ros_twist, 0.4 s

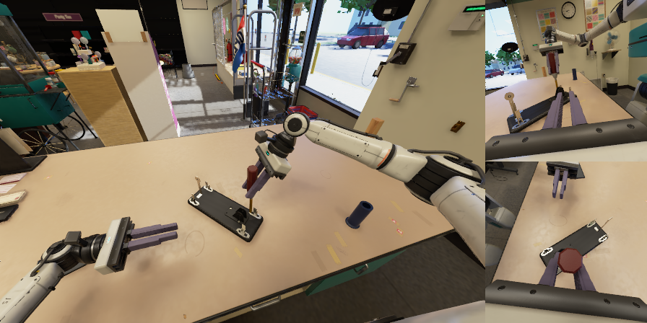R 493 -127 152, -1 50 -87, 100 1 0, 30. L 430 119 113, 2 -100 -5, -100 -2 0, 16. Base. Head -14 40. Camera 153 -21 572, 75 -19 -64, -25 -97 0

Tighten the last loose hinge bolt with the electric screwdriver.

right_twist: {linear: {x: -0.001, y: 0.001, z: -0.013}, angular: {x: 0.00, y: 0.00, z: 0.00}}
right_gripper: {position: 0.000}
left_twist: {linear: {x: 0.000, y: 0.000, z: 0.000}, angular: {x: 0.00, y: 0.00, z: 0.00}}
left_gripper: {position: 0.016}
cmd_vel: {linear: {x: 0.000, y: 0.000}, angular: {z: 0.000}}
head: {pan: 0.00, tilt: 0.00}
